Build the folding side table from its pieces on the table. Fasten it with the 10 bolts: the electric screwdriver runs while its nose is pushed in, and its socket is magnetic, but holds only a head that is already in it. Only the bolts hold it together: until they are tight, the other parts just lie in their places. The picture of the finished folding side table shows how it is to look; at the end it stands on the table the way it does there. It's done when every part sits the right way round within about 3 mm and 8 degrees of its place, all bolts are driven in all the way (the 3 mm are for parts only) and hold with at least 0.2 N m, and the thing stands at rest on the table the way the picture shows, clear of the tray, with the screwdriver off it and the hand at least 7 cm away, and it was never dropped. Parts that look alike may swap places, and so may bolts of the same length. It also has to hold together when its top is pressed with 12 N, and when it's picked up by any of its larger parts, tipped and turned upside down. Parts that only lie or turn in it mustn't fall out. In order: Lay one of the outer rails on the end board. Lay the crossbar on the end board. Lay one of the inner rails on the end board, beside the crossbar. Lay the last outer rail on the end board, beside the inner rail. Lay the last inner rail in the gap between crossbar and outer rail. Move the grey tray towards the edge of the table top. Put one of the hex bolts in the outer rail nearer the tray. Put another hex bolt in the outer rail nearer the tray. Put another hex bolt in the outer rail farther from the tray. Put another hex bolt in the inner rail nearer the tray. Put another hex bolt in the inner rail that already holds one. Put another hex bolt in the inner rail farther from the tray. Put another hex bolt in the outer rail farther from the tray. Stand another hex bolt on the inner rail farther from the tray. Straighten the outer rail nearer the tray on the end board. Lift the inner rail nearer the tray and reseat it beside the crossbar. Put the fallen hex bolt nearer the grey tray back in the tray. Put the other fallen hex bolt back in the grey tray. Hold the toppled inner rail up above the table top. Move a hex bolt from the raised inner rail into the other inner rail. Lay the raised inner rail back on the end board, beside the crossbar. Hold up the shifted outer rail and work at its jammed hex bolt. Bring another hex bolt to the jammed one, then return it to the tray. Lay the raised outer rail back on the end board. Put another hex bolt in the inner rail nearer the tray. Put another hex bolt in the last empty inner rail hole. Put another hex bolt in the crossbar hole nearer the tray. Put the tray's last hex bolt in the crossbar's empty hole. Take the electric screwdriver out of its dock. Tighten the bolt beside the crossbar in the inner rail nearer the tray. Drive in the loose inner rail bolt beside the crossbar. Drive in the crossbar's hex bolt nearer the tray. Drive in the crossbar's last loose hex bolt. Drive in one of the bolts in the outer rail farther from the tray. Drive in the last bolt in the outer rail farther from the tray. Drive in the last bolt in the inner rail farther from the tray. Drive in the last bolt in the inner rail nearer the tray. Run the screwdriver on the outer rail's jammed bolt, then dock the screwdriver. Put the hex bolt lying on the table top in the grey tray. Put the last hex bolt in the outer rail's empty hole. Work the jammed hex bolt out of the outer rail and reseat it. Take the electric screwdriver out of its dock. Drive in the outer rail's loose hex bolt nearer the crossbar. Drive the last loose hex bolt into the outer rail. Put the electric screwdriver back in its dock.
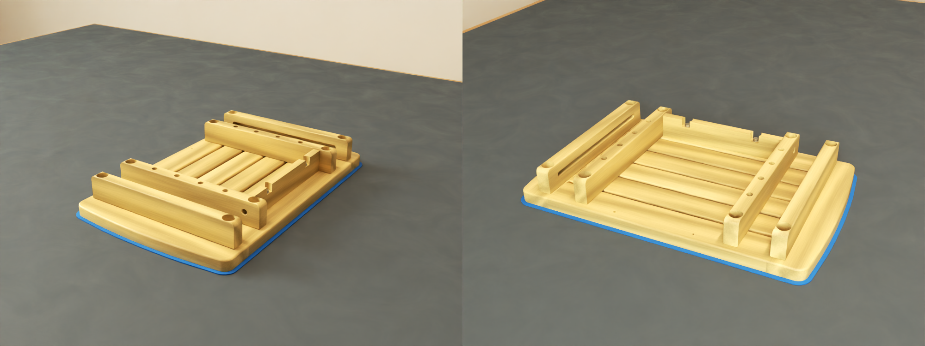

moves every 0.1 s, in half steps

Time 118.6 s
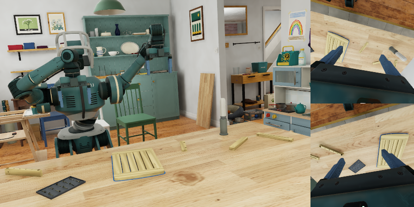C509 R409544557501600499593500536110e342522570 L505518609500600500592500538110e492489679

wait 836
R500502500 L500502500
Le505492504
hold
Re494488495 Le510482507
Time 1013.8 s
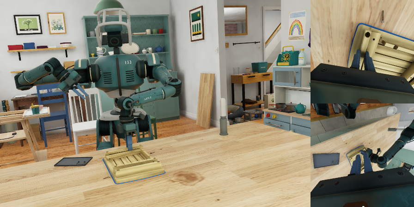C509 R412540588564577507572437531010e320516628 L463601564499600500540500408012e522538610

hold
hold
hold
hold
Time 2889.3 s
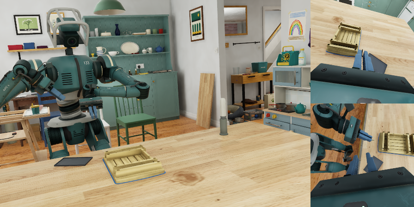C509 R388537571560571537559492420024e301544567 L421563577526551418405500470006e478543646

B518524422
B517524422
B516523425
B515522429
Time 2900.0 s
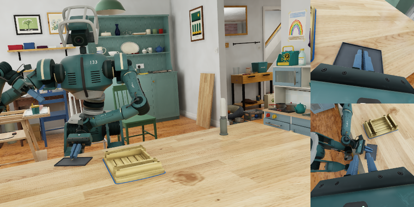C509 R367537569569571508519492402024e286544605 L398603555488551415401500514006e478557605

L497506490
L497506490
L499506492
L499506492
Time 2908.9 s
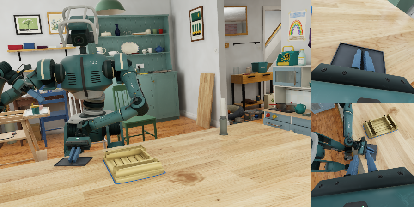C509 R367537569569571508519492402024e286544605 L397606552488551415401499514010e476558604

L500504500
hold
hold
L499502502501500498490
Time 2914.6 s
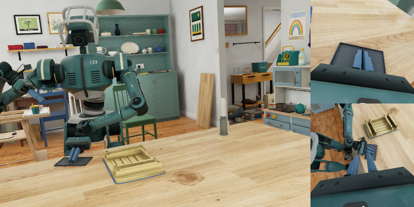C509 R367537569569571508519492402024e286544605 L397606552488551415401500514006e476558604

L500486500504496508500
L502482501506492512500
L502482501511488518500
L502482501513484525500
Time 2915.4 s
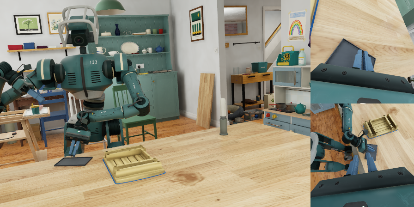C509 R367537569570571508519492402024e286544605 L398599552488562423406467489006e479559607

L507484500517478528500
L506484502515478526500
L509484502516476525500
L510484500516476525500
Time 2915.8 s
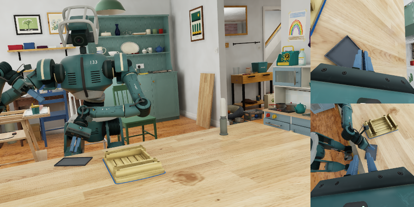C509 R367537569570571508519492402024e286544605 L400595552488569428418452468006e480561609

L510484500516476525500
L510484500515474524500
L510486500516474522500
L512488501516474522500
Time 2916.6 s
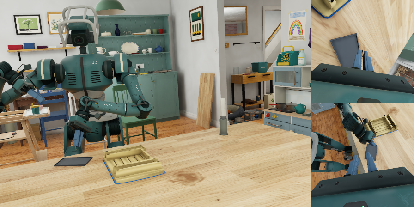C509 R367537569569571508519492402024e286544605 L405589552488580442458443430006e479564612

L514488498515472519500
L513488500515470519500
L513488500515470519500
L516488499515470516500
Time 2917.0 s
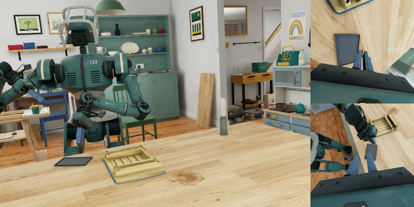C509 R367537569570571508519492402024e286544605 L408586552488585449483447417006e477566613

L517490501516470515500
L516490499516468515500
L516488499515468516500
L516488499515468516500
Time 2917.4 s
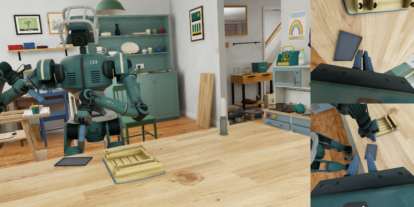C509 R367537569570571508519492402024e286544605 L412584552489589456510457410006e475567613

L516488499516468515500
L516490499516468512500
L517490501516468512500
L518492499514466511500
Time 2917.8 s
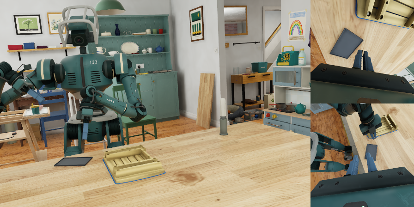C509 R367537569569571508519492402024e286544605 L416582552489593464536470412006e472568613

L518490499516466509500
L517490501516466509500
L517490501516466509500e497492490
L517490501516466509500e513482482
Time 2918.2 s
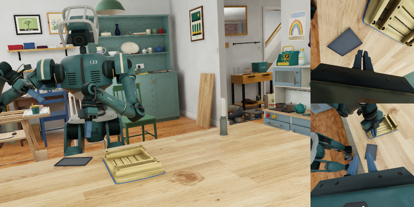C509 R367537569570571508519492402024e286544605 L419580552491596473559483421006e469568612

L518490499514464508500e524474478
L518492499515466506500e526472479
L518492499515466506500e525472481
L519492502515466506500e526472482
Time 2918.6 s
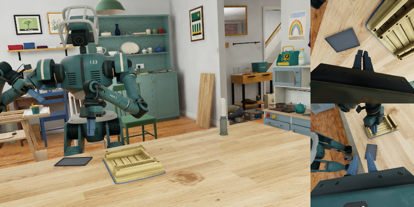C509 R367537569570571508519492402024e286544605 L423578552491598481578495438006e475562608

L520492500516464505500e526470482
L521492499515464504500e525468484
L518494499515464504500e526468485
L517494501515464504500e525468487
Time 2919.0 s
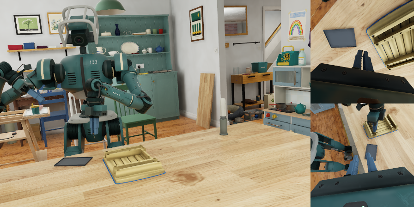C509 R367537569570571508519492402024e286544605 L427576552492599490592503461006e480555604

L520494500516464502500e524468485
L520494500514466501500e525466487
L520496500514464501500e524466488
L520496500513464500500e523464490
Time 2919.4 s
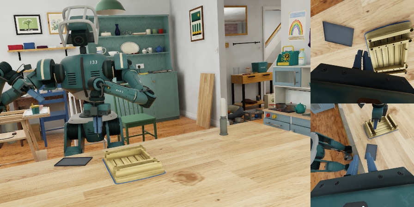C509 R367537569569571508519492402024e286544605 L432575552493600499599507488006e486548601

L518498499514464498500e521464489
L521498499514464498500e520462490
L520500500515466496500e519464492
L520502503514466495500e518466493
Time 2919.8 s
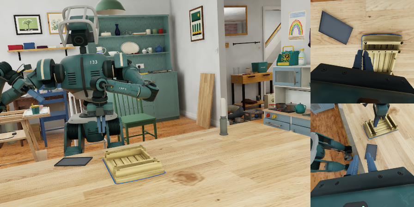C509 R367537569570571508519492402024e286544605 L436575552494600507599505512006e490540599

L517508501511468496500e514472495
L516510499510472497500e510478497
L512512501508480496500
L506512499504488498500e504490498
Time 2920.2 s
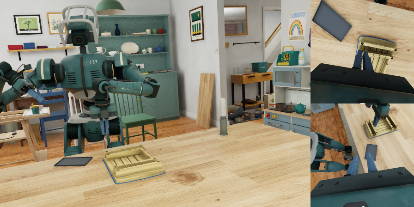C509 R367537569569571508519492402024e286544606 L439577552495599514594500533006e492536599

L503512500
Le504490498
L500504500
hold
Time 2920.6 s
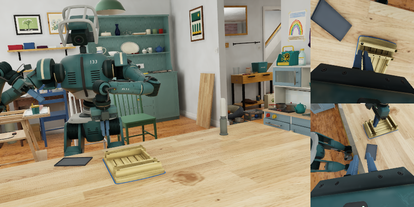C509 R367537569569571508519492402024e286543606 L439579552495599514594500534006e493534599

hold
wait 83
R500500500500500500505
R508508496501500498500
R522518491502498497500
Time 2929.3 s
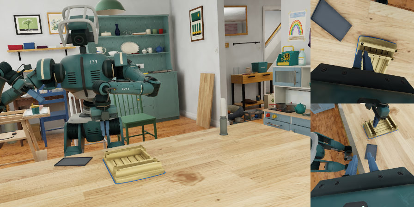C509 R367538569570571508519492402029e286544605 L439579552495599514594500534006e493534599

R536534485503496492497
R549548479504496488500 L500500500
R558560476505496486500
R565566474506496485500
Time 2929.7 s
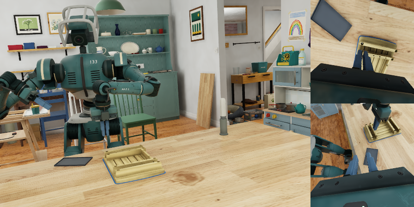C509 R377548565575565513522494403026e293551604 L439579552495599514594500534006e493534599

R568566474506494485500
R571566476508494486500
R569566475507496488500
R568566474505496486500
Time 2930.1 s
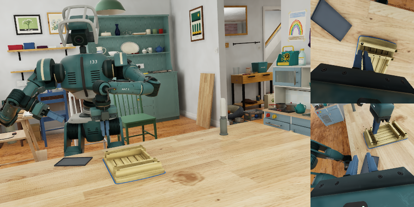C509 R391560560580557520526497403026e305560602 L439579552495599514594500534006e493534599

R564566476506494485500
R564564478506496485500
R566566480505496486500
R566566480505496486500
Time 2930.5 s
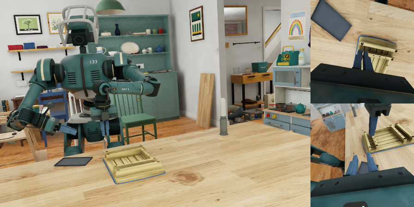C509 R407576555585546526530500405026e318566600 L439579552495599514594500534006e493534599

R566568480505496486500
R565570484507496488500
R560568490504496491500
R553564493502498494500
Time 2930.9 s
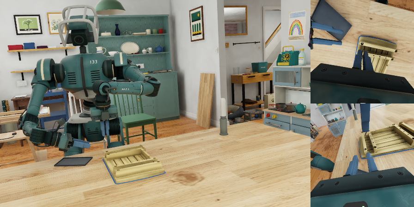C509 R421591552588536532534501406026e334568598 L439579552495599514594500534006e493534599

R540550497
R529536502
R516520502
hold
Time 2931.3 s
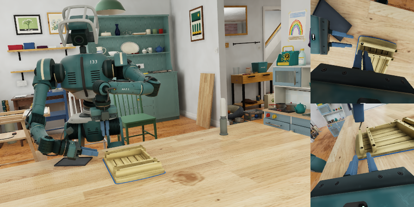C509 R427600552588535532534501406026e342568597 L439579552495599514594500534006e493534599

hold
hold
hold
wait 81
R500500500500500500503
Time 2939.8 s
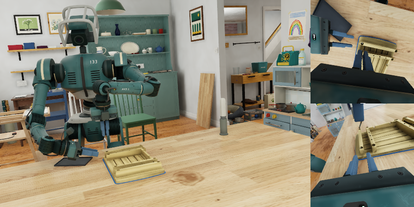C509 R427600552588535532534501406026e342568598 L439579552495599514594500534006e493534599

R504502501501500498500
R508504503501500498496
R510504503
R510504503
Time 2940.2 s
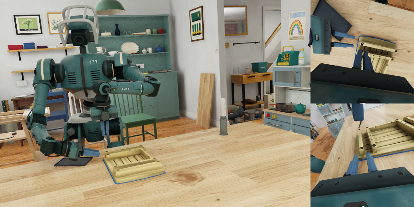C509 R429600552588535532534501406024e343569598 L439579552495599514594500534006e493534599

R512504504
R512504504
R510504503
R509504504
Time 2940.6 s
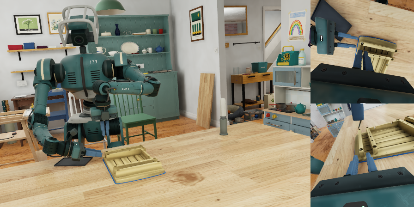C509 R431601553588535532534501406024e344569598 L439579552495599514594500534006e493534599

R509504504
R509504504
R510502503
R512502504
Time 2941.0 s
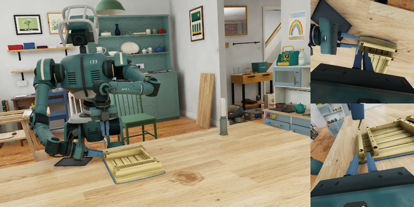C509 R433602554588535532534501406024e346569598 L439579552495599514594500534006e493534599

R512502504
R510504503
R510506503
R510506503
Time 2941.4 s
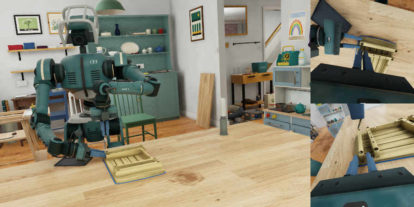C509 R436603555588535532534501406024e348569598 L439579552495599514594500534006e493534599

R508504503
R506502502
R506504502
hold
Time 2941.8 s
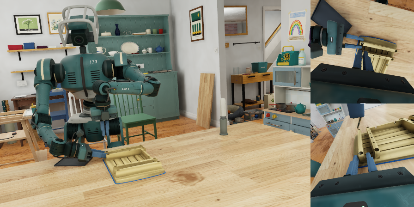C509 R437604555588535532534501406024e349569598 L439579552495599514594500534006e493534599

R502500501
hold
hold
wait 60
R500500500500500500476
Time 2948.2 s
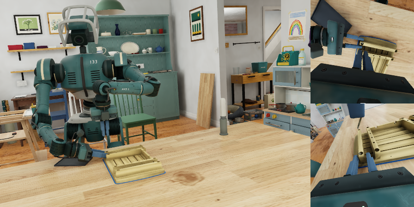C509 R437604555588535532534501406024e349569599 L439579552495599514594500534006e493534599

hold
hold
hold
hold
hold
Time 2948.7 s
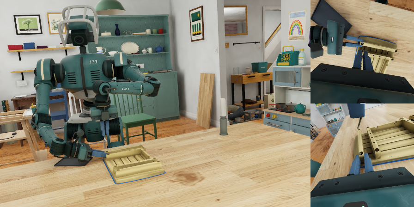C509 R437604555588535532534501406013e349569599 L439579552495599514594500534006e493534599

hold
hold
hold
hold
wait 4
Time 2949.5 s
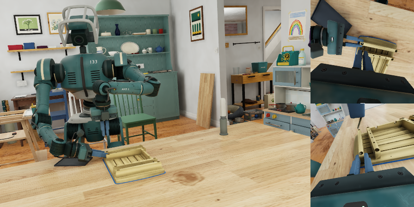C509 R437604555588535532534501406013e349569599 L439579552495599514594500534006e493534599

hold
L500504500
L499510502
L499512502
L499512502
